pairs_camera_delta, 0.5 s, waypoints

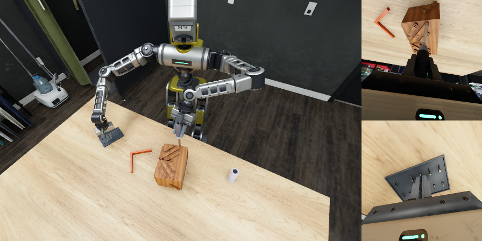R -479 116 1188, 3 63 78, -86 41 -30, 3. L -11 63 870, -25 88 40, 85 39 -35, 29. Base. Camera 1000, -3 -62 -78

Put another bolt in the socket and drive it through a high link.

R: position x=+4 y=+7 z=-4 rotation rx=-0.2 ry=+0.2 rz=-0.8 grip=+3 | L: position x=+0 y=+1 z=+2 rotation rx=-0.3 ry=+0.0 rz=+0.2 grip=-10 | base forward=+0 left=+0 turn_left=+0.0
